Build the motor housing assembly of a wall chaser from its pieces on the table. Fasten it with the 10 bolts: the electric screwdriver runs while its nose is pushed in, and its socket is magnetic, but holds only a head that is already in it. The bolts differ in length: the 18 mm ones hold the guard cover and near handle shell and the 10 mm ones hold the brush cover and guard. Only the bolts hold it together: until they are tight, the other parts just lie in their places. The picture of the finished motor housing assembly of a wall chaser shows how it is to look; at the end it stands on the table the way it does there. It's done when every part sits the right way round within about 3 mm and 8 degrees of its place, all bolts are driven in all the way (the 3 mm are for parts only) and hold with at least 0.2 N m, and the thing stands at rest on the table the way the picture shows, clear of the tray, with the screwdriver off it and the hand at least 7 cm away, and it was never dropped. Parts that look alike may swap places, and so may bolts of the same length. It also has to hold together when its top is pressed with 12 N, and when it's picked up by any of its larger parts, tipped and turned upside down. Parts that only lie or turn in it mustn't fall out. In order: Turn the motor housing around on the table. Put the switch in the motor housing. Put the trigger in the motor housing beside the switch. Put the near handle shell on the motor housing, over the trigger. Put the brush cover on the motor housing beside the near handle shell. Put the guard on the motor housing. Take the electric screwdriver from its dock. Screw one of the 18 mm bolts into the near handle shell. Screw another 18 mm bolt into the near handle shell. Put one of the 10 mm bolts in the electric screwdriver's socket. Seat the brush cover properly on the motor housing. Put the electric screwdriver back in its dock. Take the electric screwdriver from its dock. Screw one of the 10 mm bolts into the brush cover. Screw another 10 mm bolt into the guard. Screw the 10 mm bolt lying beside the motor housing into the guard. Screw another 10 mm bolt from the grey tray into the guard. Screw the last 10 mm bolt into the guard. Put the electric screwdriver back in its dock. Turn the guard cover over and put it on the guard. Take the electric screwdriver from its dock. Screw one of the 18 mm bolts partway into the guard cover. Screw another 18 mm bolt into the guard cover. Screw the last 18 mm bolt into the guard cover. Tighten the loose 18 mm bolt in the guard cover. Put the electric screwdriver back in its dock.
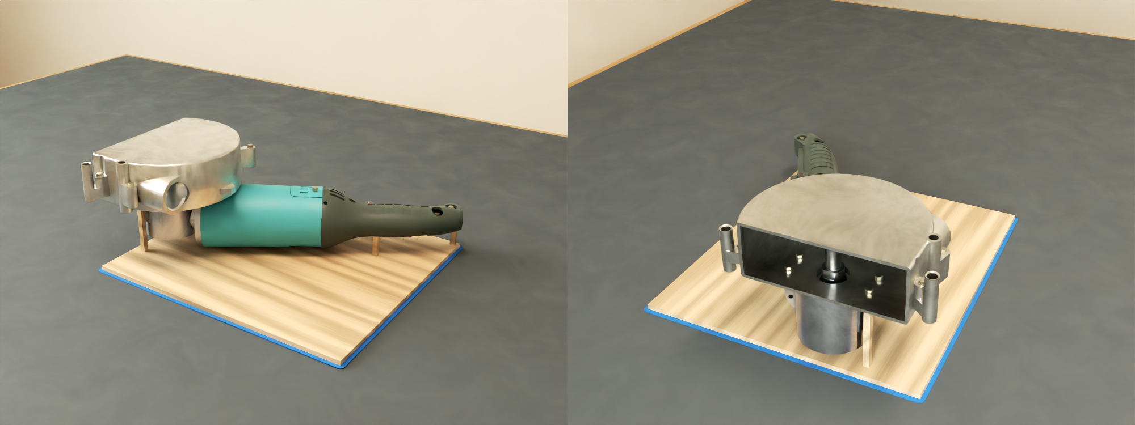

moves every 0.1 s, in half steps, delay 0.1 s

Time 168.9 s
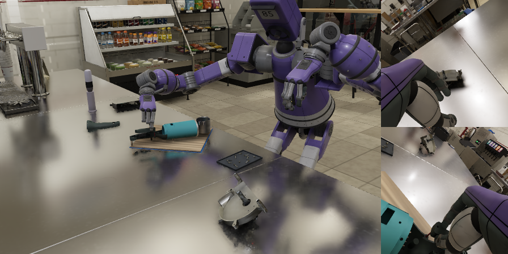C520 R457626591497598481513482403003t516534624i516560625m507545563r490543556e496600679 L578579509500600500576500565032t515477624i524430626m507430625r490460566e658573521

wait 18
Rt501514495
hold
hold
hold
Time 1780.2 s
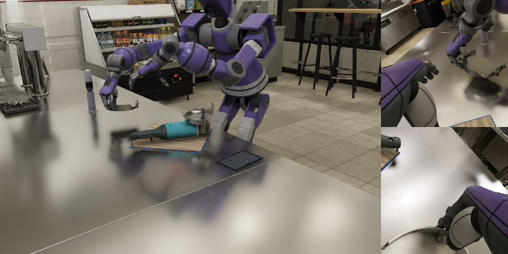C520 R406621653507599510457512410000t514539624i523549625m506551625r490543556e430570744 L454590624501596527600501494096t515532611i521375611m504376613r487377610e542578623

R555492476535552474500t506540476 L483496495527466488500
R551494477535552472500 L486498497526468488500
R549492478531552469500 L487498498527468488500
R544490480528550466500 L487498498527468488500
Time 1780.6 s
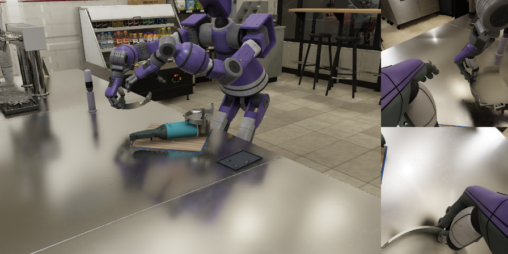C520 R418619649533590527433543439000t514539624i523549625m506551625r490543556e431567727 L450589624500588547598490519096t515532611i521375612m504375613r487374609e539576624

R539488479523550464500 L487498498527468488500
R537490480520550463500 L488498496527468488500
R532492484516548462500 L488498496526468488500
R529492485513550459500 L489498498526466488500
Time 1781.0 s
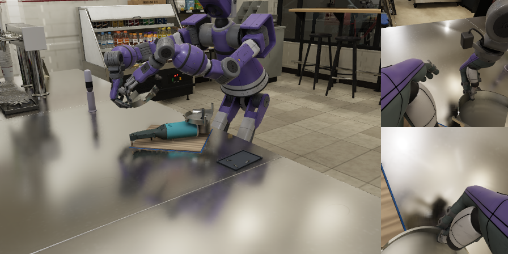C520 R428616644565572521432569475000t514539624i523549625m506551625r490543556e436567713 L447588624494576564589475538096t515532611i521375612m504375613r487374609e536576626

R524494489508550457500 L489498498527466488500
R522494490503550456500 L488498496527468488500
R521494492499552458500e494522524 L486498497527468488500
R517494494496550459500 L487496498527468488500
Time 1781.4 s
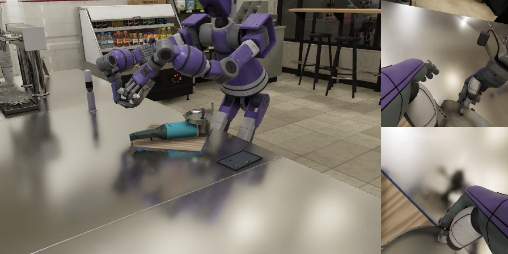C520 R435613640590543490457590504000t514539624i523549625m506551625r490543556e438570711 L444587623481561577572455552096t515532611i521375612m504375613r487374609e534576627

R511494496489550459500 L489494500527468488500
R509494497486550461500 L489496500527468488500
R508494497484552461500 L489500500527466488500
R505492496480550463500 L488502502526468488500
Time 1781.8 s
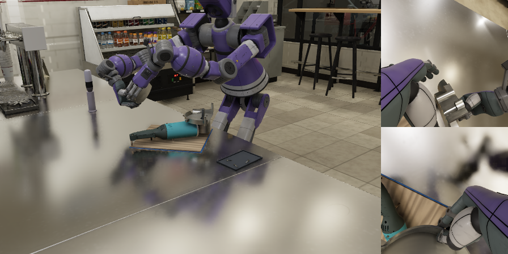C520 R437611638589517457484598506000t514539624i523549625m506551625r490543556e437578721 L441586623469548582556440556096t515532611i521375612m504375613r487374609e533577628

R503494497474552465500 L484504510524472489500
R503496497471550468500e517554587 L483504517519478493500
R501498497470550471500i493478488 L484506521511488496500
R501496497470546475500m498481488 L487508522504496499500
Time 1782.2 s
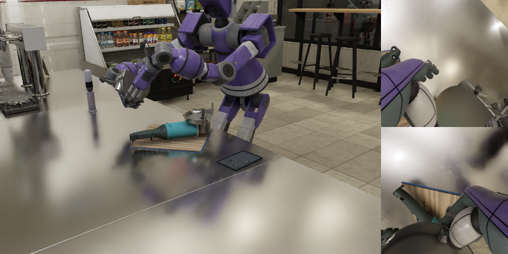C520 R437609636567486427509599489000t514540623i524550625m506551626r490543556e439590738 L437587626456537582541427555096t515532611i521375612m504375613r487374609e532579631

R501498497473538480500 L490508519
R499498498483528487500 L494508513
R500498500492514495500
R500498500t507538477
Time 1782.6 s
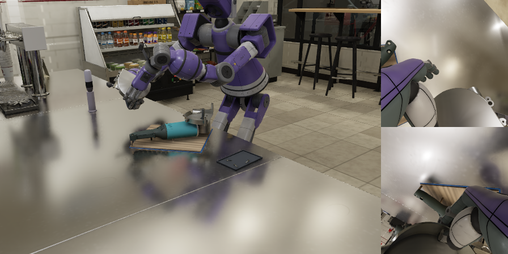C520 R435607635543465416517594470000t514541623i524550625m507552626r490543556e445599750 L435588629455536582540426555096t515532611i521375612m504375613r487374609e531581633

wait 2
L500500500
Ri492477488
Rm497479487
Ri492477487
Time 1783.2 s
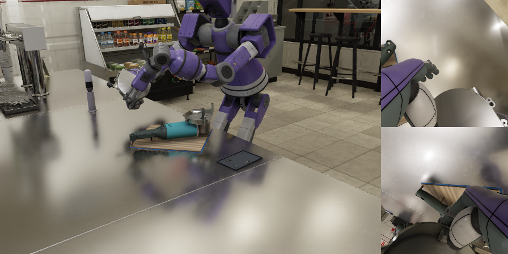C520 R435607635543465417517594469000t514541623i524550625m507552626r490543556e445599750 L435588629455536582540426555096t515532611i521375612m504375613r487374609e531581633

hold
Rm497479486
Rt508538477
hold
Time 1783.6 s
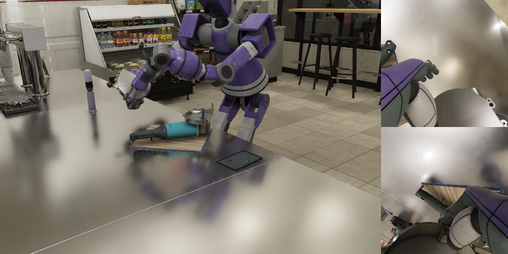C520 R436607635543465417517594469000t514541623i524549625m507552626r490543556e445599750 L435588629455536582540426555096t515532611i521375612m504375613r487374609e531581633

hold
hold
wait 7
Rt508538477m497478485
hold
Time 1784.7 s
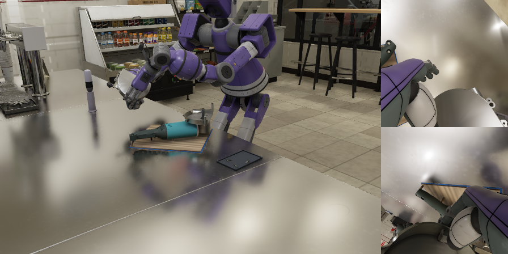C520 R436607635543465417517594469000t514541623i524549625m507552626r490543556e445599750 L435588629455536582540426555096t515532611i521375612m504375613r487374609e531581633

hold
Rt509538477
hold
hold
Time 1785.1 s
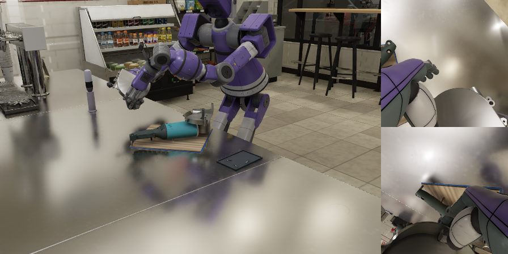C520 R436607635543465417517594469000t514541623i524550625m506552626r490543556e445599750 L435588629455536582540426555096t515532611i521375612m504375613r487374609e531581633

hold
Rt509538478
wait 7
Ri492476487
Rm497477484
hold
hold
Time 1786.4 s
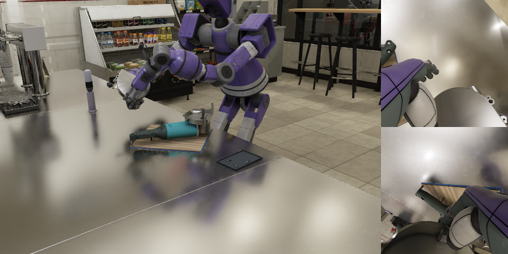C520 R436607635543465417517594469000t515541623i524550626m507552626r490543556e445599750 L435588629455536582540426555096t515532611i521375612m504375613r487374609e531581633

Rm497478485
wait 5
Rm497477484
hold
hold
L501500502498500501500
L495504517489504498500
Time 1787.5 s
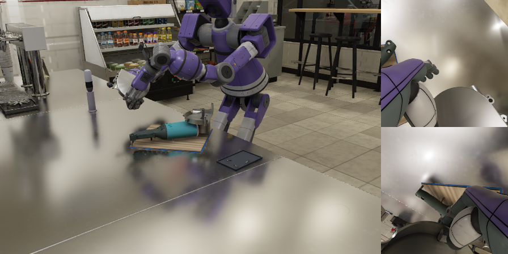C520 R436607635543465417517594469000t515541623i524550626m507552626r490543556e445599750 L435588629455537582540427555096t515532611i521375612m504375613r487374609e531581633

L488510538475508496500e495498504
L481516554471510498500e496496501
Rt509537478 L479524554473510497500
L482522543482506498500e492498507
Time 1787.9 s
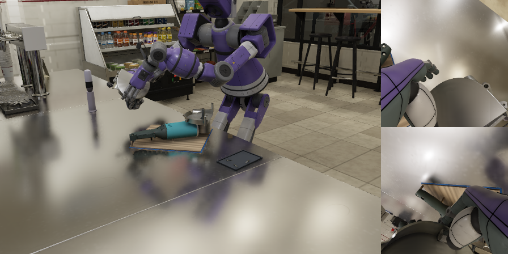C520 R436607635543465417517594469000t515541623i524550626m507552626r490543556e445599750 L432592638461551577542436564096t515532611i521375612m504375613r487374609e530581633

L485516529
L492510514e501496497
L496506508
L499502503
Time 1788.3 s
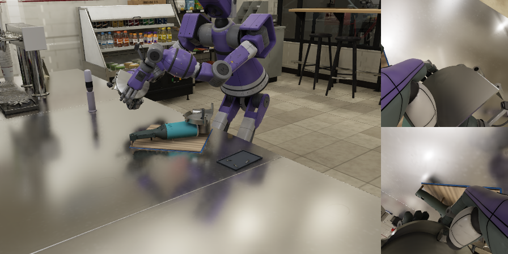C520 R436607635543465417517594469000t516540623i524550626m507551626r490543556e445599750 L430595643462555574543439567096t515532611i521375612m504375613r487374609e529580634

L499502503
Ri492475486 L499502503
hold
hold
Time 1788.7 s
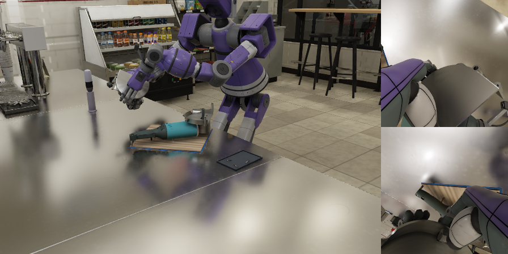C520 R436608635543465417517594469000t516540623i524550626m506551626r490543556e445599750 L429596643462555574543439567096t515532611i521375612m504375613r487374609e529580634

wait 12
Lt500499500
hold
hold
Rt508537479
hold
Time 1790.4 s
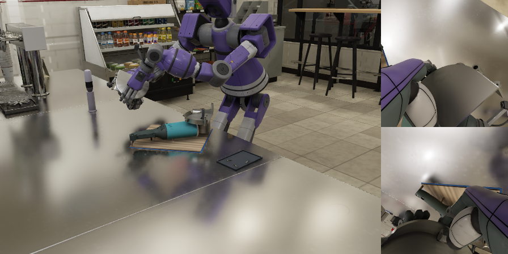C520 R436608635543465417517594469000t516540624i524550626m506551626r490543556e445599750 L429595644462555574543439567096t515532611i521375612m504375613r487374609e529580634

L500500500
Lt499499501
Rm497478484
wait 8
Lt500501500
hold
hold
hold
hold
hold
hold
hold
Rt507537479 L495500498502496495500e498486494
